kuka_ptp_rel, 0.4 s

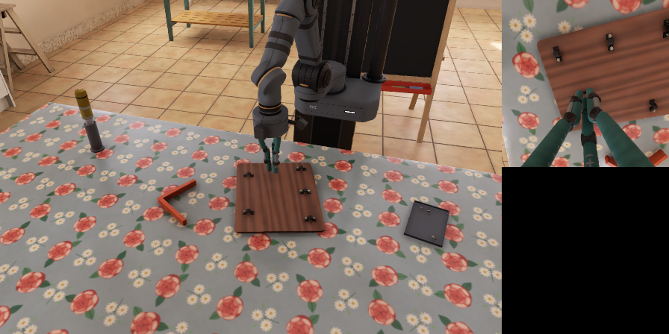R joints 12 3 16 127 -6 45 12, 482 -84 52, -2 6 -100, 67 74 3, 9. Torso joints 631. Base. Camera 1396 147 766, -76 -25 -60, -31 95 -1

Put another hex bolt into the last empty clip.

PTP_REL {A1 6.74, A2 1.23, A3 5.32, A4 -8.85, A5 -2.09, A6 4.78, A7 -8.61}
GRIP(7.6)
